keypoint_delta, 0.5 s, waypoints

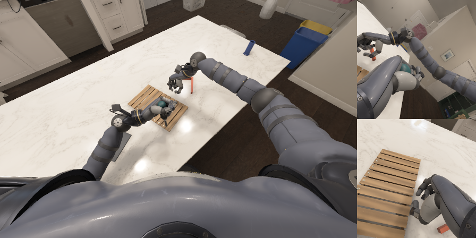R -25 533 450, -13 92 -38, -71 18 68, 4, tips 18 33 107, 18 61 108, 6 44 74, -10 41 66, -21 39 60. L -1 382 236, 95 -4 -32, -31 8 -95, 0, tips 36 -65 102, 20 -37 69, 5 -36 69, -9 -31 65, -21 -30 63. Base. Camera 598, 0 89 47, 100 0 0

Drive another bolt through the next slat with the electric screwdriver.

R501500500496502503502500497t500500500i501500500m500500500r500500500l500500500 L508503492500502500500502500t498494496i502492485m500491487r499489489l499489484 B500500500
